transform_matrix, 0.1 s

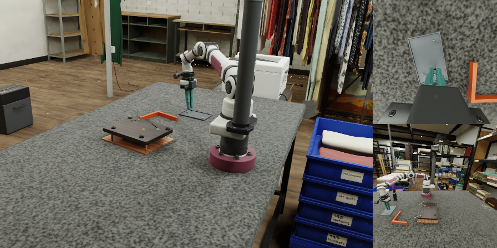R 348 -410 46, -13 2 -99, 40 92 -3, 7. Camera -286 1144 587, 36 -86 -36, -92 -40 4
matrix: -0.908 0.398 -0.127 0.348 0.398 0.917 0.024 -0.410 0.126 -0.029 -0.992 0.046; gripper: 0.007

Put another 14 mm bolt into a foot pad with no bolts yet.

matrix: -0.970 0.103 -0.219 0.355 0.108 0.994 -0.010 -0.377 0.217 -0.034 -0.976 0.065
